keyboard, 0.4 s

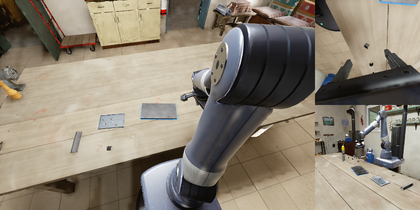R 236 546 401, 29 96 4, -33 6 94, 92. Base. Camera 689, 0 78 62, 100 0 0

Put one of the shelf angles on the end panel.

> d21 f41 s1 i3 e15 l2
